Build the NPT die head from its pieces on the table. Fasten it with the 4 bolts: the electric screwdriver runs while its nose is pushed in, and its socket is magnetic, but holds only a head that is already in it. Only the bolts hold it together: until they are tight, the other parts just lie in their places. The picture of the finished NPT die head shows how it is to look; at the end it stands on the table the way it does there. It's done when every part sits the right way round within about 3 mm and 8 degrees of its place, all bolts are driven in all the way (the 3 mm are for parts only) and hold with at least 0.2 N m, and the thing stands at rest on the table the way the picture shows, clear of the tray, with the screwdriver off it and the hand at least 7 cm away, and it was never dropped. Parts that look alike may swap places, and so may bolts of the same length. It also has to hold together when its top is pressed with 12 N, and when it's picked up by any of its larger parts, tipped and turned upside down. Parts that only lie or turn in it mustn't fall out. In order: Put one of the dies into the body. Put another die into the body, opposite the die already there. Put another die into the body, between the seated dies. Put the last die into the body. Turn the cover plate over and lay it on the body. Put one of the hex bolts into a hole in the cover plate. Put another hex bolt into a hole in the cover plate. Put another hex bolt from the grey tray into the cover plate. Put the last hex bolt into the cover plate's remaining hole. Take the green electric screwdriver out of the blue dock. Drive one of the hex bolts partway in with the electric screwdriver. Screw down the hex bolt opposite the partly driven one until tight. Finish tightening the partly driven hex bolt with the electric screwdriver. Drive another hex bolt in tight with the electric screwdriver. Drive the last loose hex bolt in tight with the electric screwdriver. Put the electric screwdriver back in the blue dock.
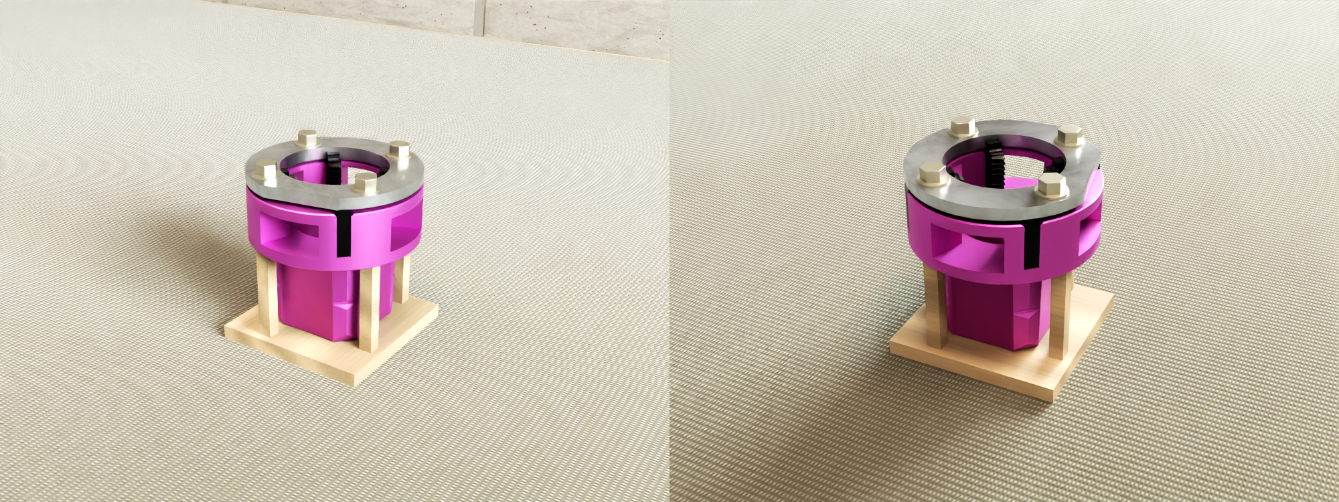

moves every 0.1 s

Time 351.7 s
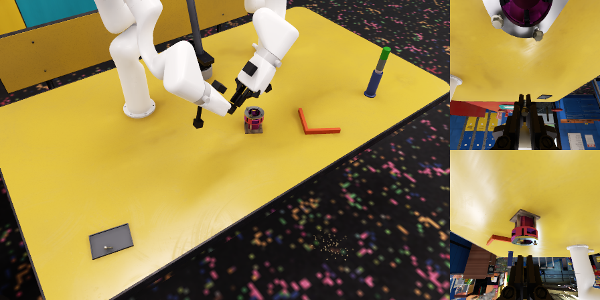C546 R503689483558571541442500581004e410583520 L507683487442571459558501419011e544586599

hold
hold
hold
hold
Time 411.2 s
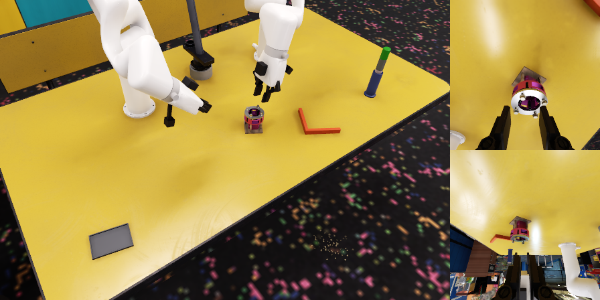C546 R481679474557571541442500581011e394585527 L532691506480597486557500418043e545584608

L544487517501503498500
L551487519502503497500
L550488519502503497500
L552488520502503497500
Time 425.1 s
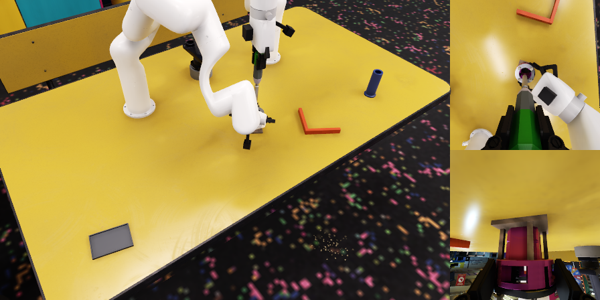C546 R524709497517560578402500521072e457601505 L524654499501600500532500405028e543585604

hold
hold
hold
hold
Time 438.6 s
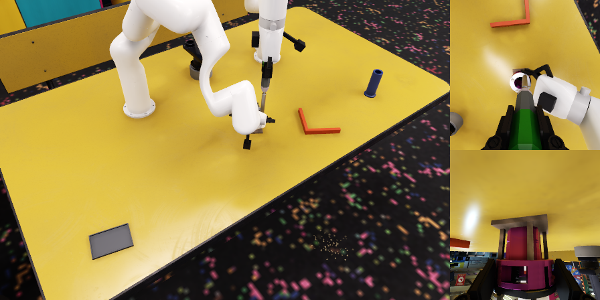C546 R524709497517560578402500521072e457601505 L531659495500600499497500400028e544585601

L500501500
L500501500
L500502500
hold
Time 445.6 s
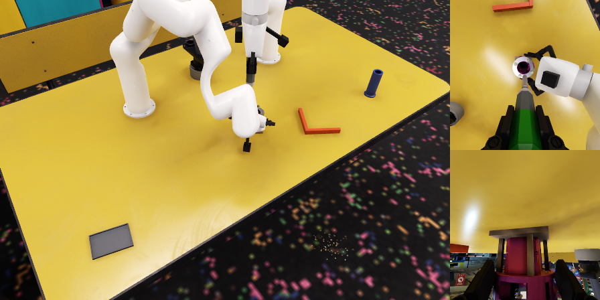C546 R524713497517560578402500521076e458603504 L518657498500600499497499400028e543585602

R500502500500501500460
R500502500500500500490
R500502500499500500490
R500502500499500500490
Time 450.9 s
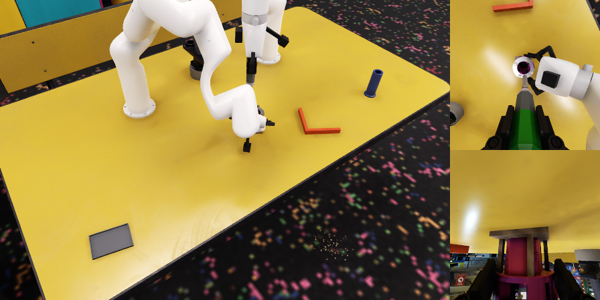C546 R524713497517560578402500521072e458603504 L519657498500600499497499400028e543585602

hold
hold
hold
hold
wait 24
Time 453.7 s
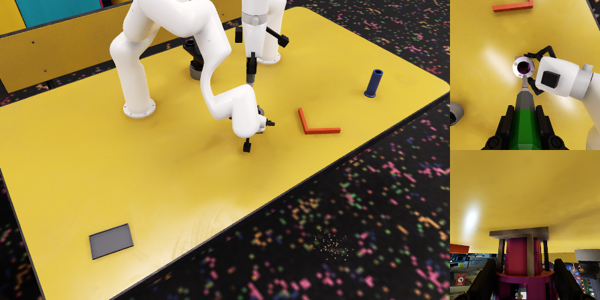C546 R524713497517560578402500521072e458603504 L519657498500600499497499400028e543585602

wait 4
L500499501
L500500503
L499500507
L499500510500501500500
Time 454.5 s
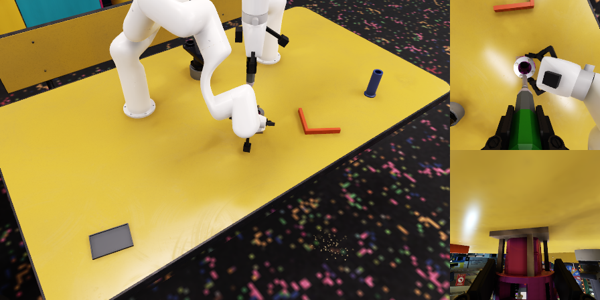C546 R524713497517560578402500521072e458603504 L519657499501600500497500400028e543585603

L499500509
L500503505500501500500
L500504502
hold
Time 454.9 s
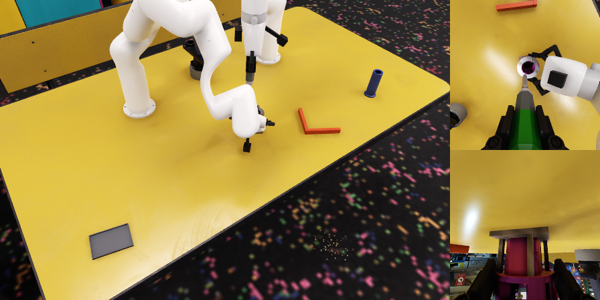C546 R524713497517560578402500521072e458603504 L518658502500600499496499400028e543584606

hold
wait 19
L500500500
hold
L500501500
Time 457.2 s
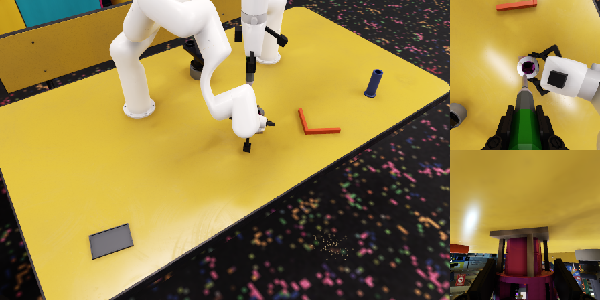C546 R524713497517560578402500521072e458603504 L518659502500600499496499400028e543584606

L500502500
hold
L500501500
L500501500
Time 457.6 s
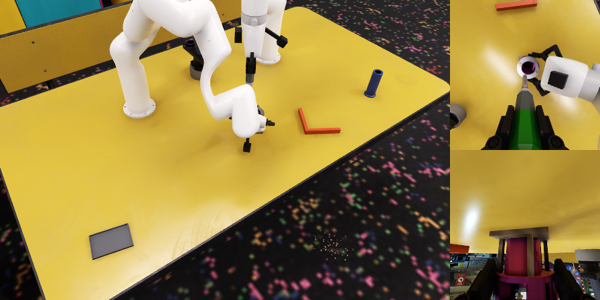C546 R524713497517560578402500521072e458603504 L518660502500600499496499400028e543584606

hold
hold
L500499500
hold
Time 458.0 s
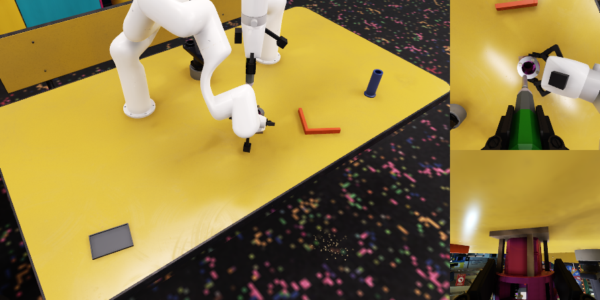C546 R524713497517560578402500521072e458603504 L518660502500600499496500400028e543584606

hold
hold
L500500500
L500502500
L500505501
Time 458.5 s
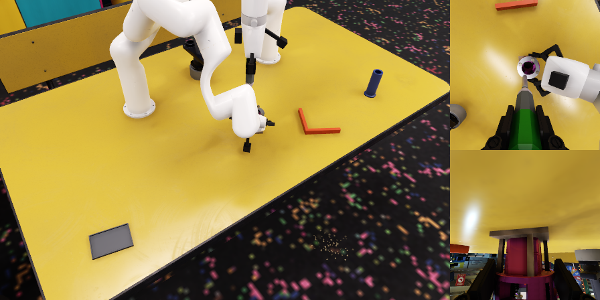C546 R524713497517560578402500521072e458603504 L518660502500600499496499400028e543584606

L500507501
L501508502
hold
L501507502
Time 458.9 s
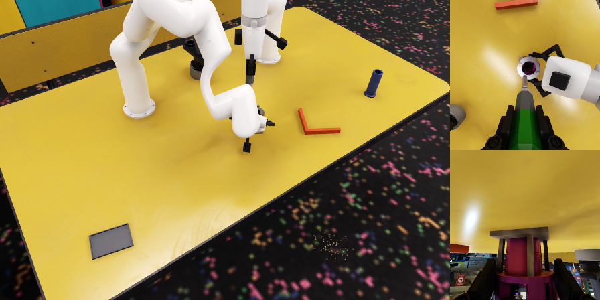C546 R524713497517560578402500521072e458603504 L518661502500600499496499400028e543584606

L501508502
L501508503
hold
L501508502
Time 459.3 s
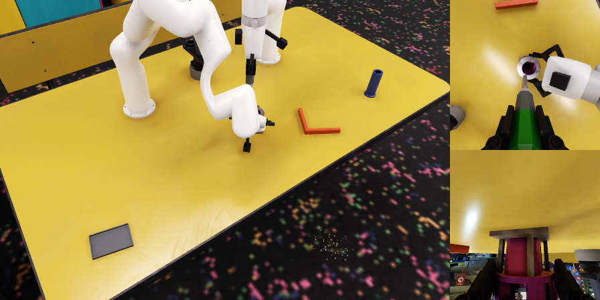C546 R524713497517560578402500521072e458603504 L518661502500600498496498400028e543584607

L501509502
hold
L500509502
hold
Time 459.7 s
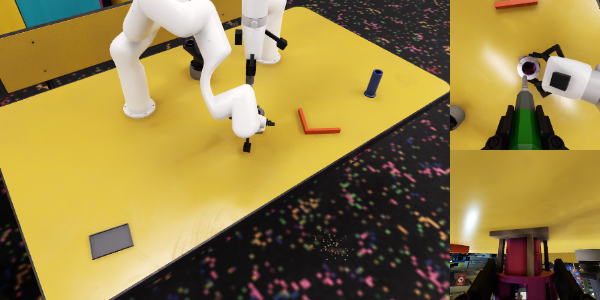C546 R524713497517560578402500521072e458603504 L518662502500600498496498400028e543584607

L500509502
L501509502
L501509502
L501510502
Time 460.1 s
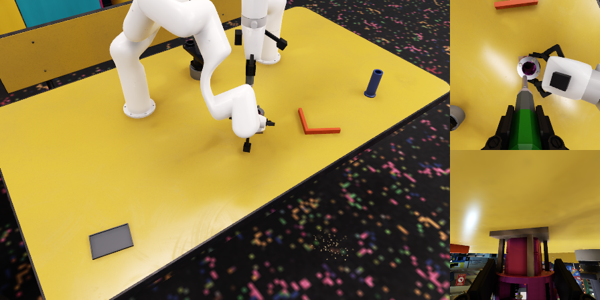C546 R524713497517560578402500521072e458603504 L518662502500600499496499400028e543584606

hold
hold
hold
hold
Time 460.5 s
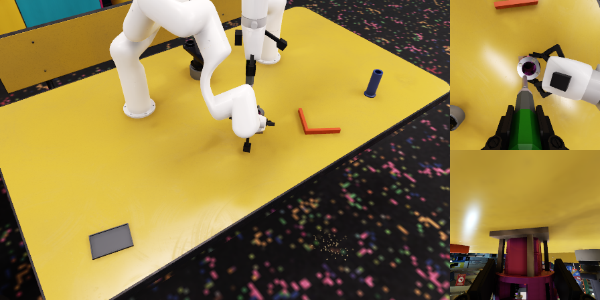C546 R524713497517560578402500521072e458603504 L518662502500600499496499400028e543584606

hold
L501510502
hold
hold
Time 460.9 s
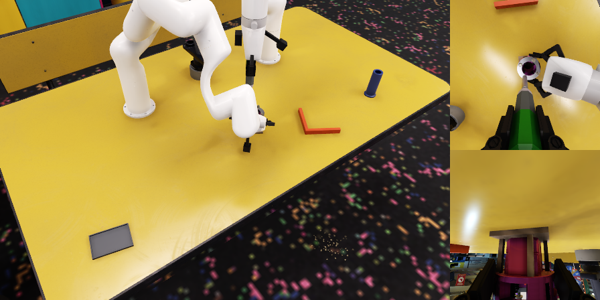C546 R524713497517560578402500521072e458603504 L518662502500600499496499400028e543584606

hold
hold
hold
hold
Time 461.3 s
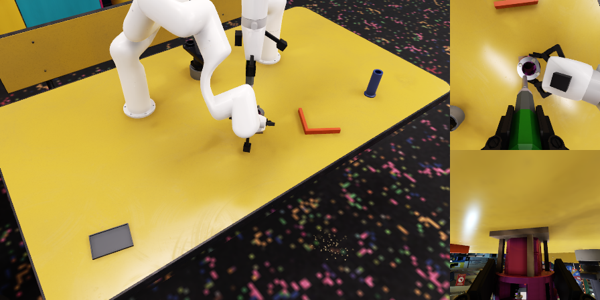C546 R524713497517560578402500521072e458603504 L518663502500600499496499400028e543584606

L501509502
hold
L501510502
hold
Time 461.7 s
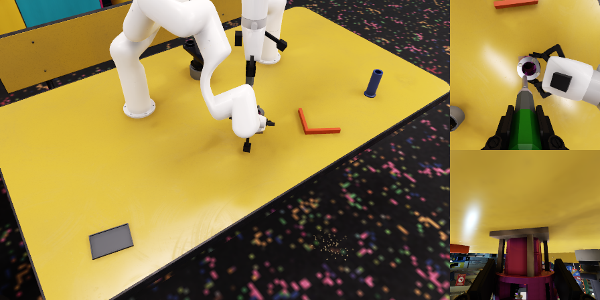C546 R524713497517560578402500521072e458603504 L518663502500600499496499400028e543584606

hold
hold
hold
hold
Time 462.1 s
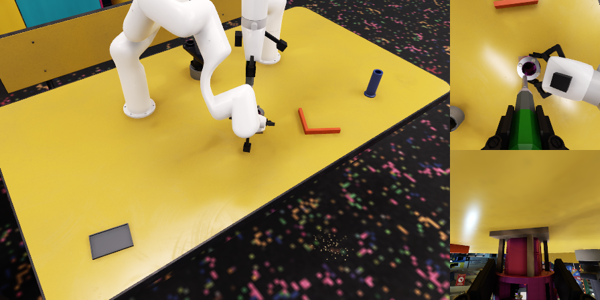C546 R524713497517560578402500521072e458603504 L518663502500600499496499400028e543584606

hold
hold
hold
hold
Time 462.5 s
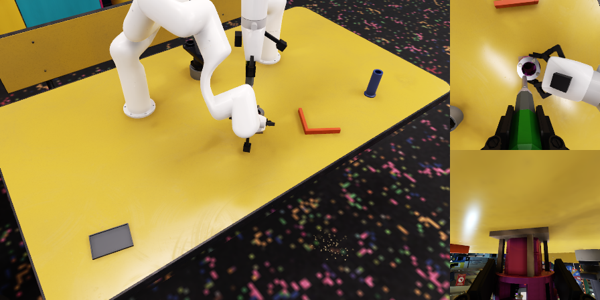C546 R524713497517560578402500521072e458603504 L518663502500600498496498400028e543584606

hold
hold
hold
hold
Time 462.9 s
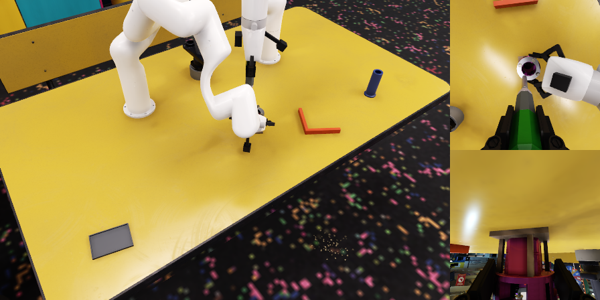C546 R524713497517560578402500521072e458603504 L518663502500600498496498400028e543584606

hold
hold
hold
hold
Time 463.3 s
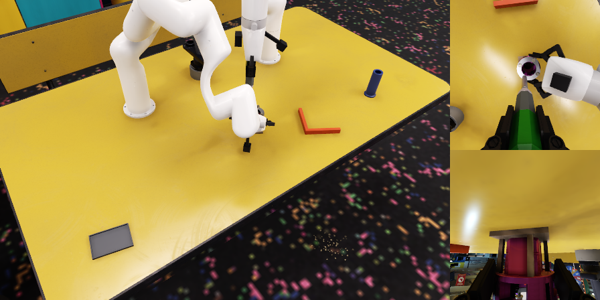C546 R524713497517560578402500521072e458603504 L518663502500600498496498400028e543584606

hold
hold
hold
hold
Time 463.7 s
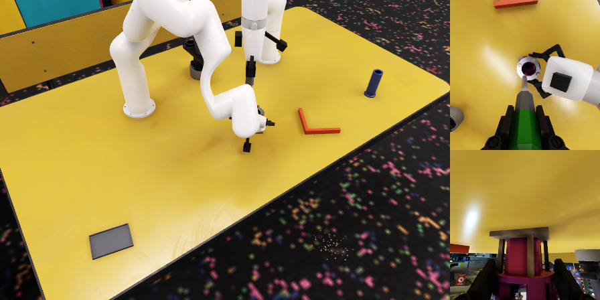C546 R524713497517560578402500521072e458603504 L518663502500600498496498400028e543584606

hold
hold
hold
hold
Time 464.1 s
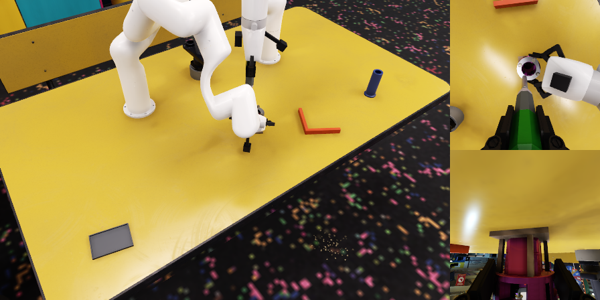C546 R524713497517560578402500521072e458603504 L518663502500600498496498400028e543584606

hold
hold
hold
hold
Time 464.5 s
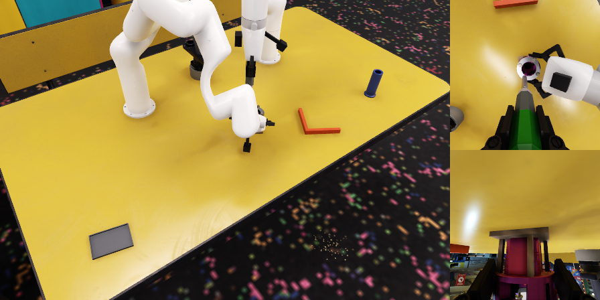C546 R524713497517560578402500521072e458603504 L518663502500600498496498400028e543584606

hold
hold
hold
hold
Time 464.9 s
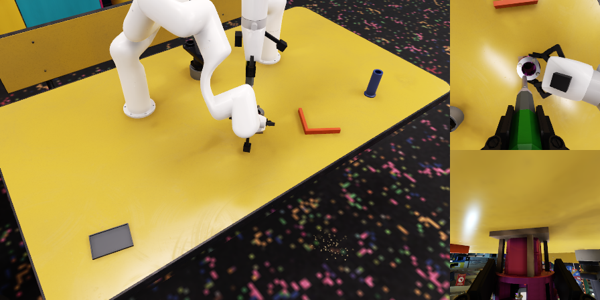C546 R524713497517560578402500521072e458603504 L518663502500600498496498400028e543584606

hold
hold
hold
hold
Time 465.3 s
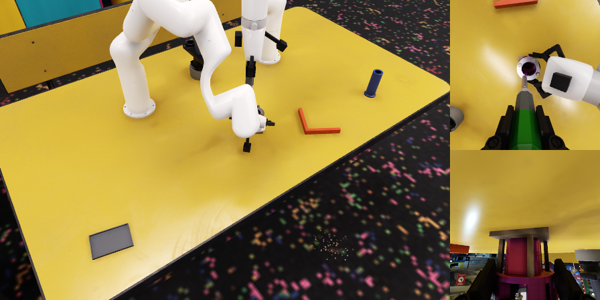C546 R524713497517560578402500521072e458603504 L518663502500600498496498400028e543584606

hold
hold
L501506502
L500503501
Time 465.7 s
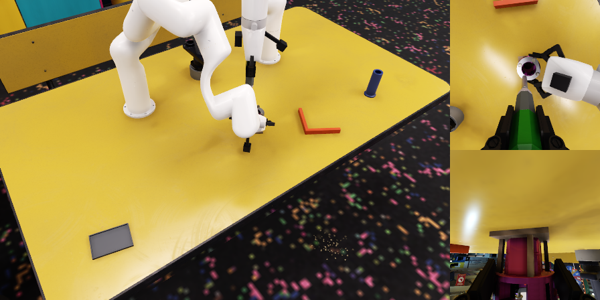C546 R524713497517560578402500521072e458603504 L518663502500600498496498400028e543584606

L500496500
L500490499
L503489497
L507488494
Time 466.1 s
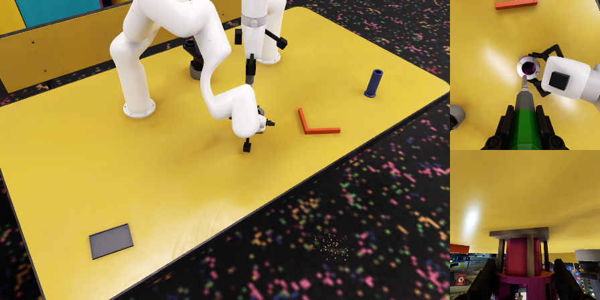C546 R524713497517560578402500521072e458603504 L518660502500600499496499400028e543584606

L516495491
L523498488500499500500
L526496486
L523499488
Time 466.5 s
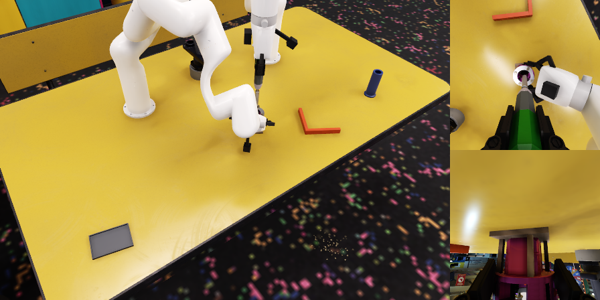C546 R524713497517560578402500521072e458603504 L525658498501600499496499400028e544585603

L515501492
L508502495
hold
hold
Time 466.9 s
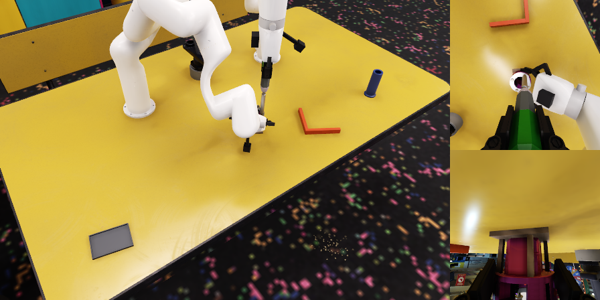C546 R524713497517560578402500521072e458603504 L531659495500600499496499400028e544585601

L500500500
hold
hold
hold
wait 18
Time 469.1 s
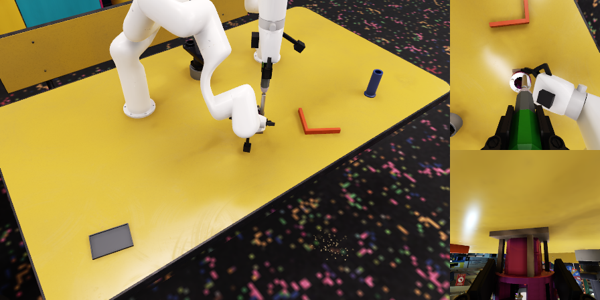C546 R524713497517560578402500521072e458603504 L531660495500600499496499400028e544585601

hold
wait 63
L500500500
L501501500
L501502500
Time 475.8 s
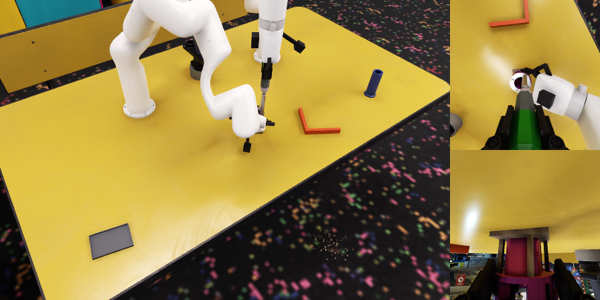C546 R524713497517560578402500521072e458603504 L531660495500600499496499400028e544585601

L500502500
L500502500
hold
L500502500
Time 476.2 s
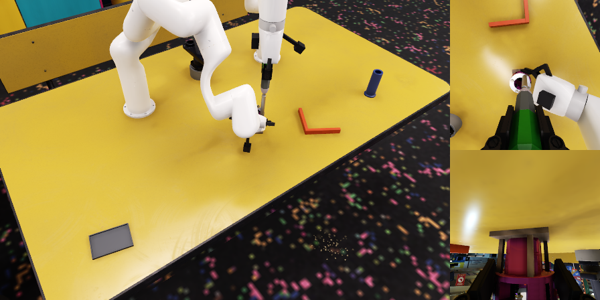C546 R524713497517560578402500521072e458603504 L531661495500600499496499400028e544585601

hold
hold
hold
hold
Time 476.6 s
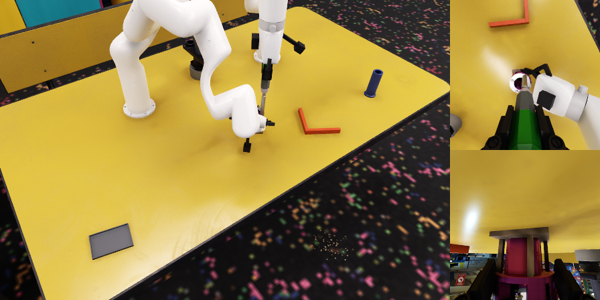C546 R524713497517560578402500521072e458603504 L531661495501600499496499400028e544585601

hold
L500499500
L500502500
L500504500
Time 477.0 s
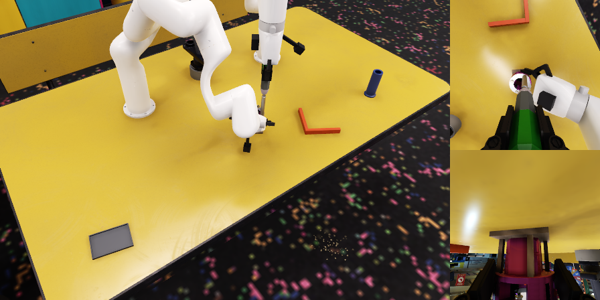C546 R524713497517560578402500521072e458603504 L531662495501600499496499400028e544585601

L500507501
L500508501
L500507502
L500507502
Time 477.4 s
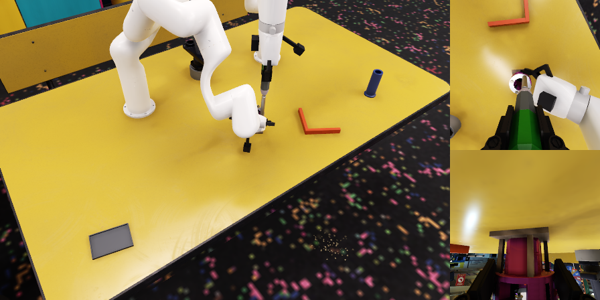C546 R524713497517560578402500521072e458603504 L531662495501600499497499400028e544585601

L500508503
hold
L500508502
hold
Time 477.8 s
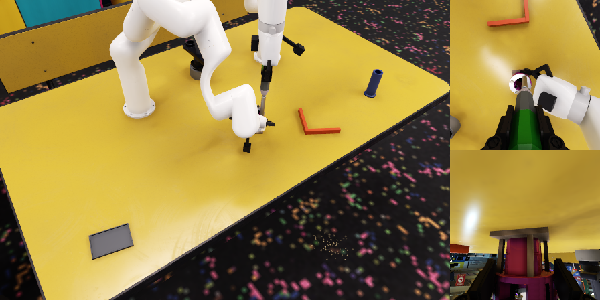C546 R524713497517560578402500521072e458603504 L531663495501600498497498400028e544585602

L500509502
hold
hold
L500509502
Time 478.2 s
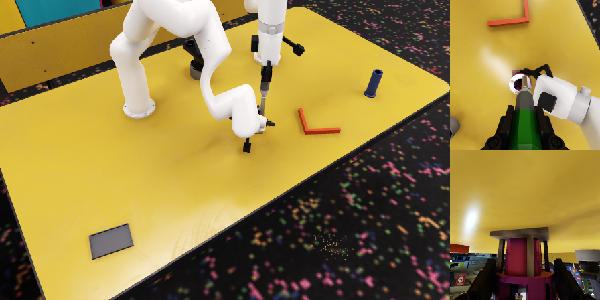C546 R524713497517560578402500521072e458603504 L531663495501600498497498400028e544585602

hold
hold
L501509502
hold
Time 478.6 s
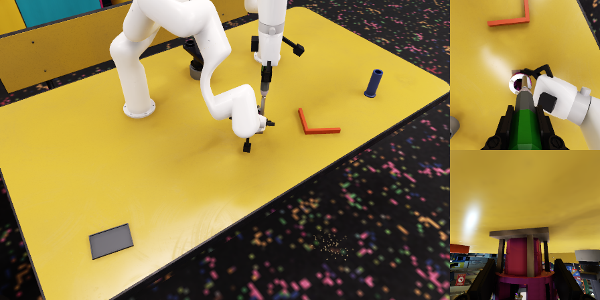C546 R524713497517560578402500521072e458603504 L531663495500600498497498400028e544585602

L500510502
hold
hold
hold
